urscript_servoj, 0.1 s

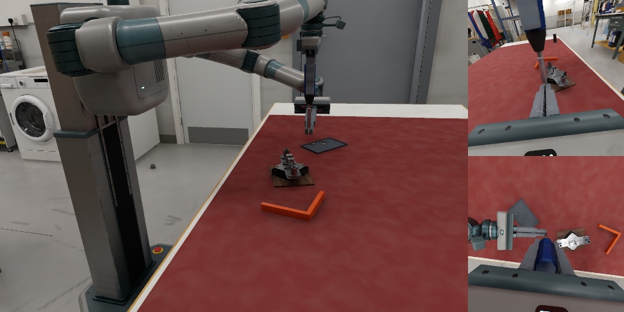R joints 94 -11 -83 67 -89 97 -102, 586 201 244, 0 0 -100, 0 -100 0, 34. L joints 55 58 -74 89 -35 57 -93, 584 213 101, 0 -93 -38, -100 0 0, 3. Torso joints 675. Base. Camera 672 -957 488, -28 88 -38, 96 27 -6
servoj([1.6410, -0.1998, -1.4513, 1.1644, -1.5505, 1.6917, -1.7722]) # right
rq_move(187) # right
servoj([0.9668, 1.0144, -1.2915, 1.5498, -0.6187, 0.9908, -1.6205]) # left
rq_move(249) # left
set_torso([0.675])
set_base([0.000, 0.000, 0.0000])

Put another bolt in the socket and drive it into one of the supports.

servoj([1.6399, -0.1979, -1.4517, 1.1683, -1.5510, 1.6911, -1.7703]) # right
rq_move(207) # right
rq_move(255) # left
set_base([0.000, 0.000, 0.0002])
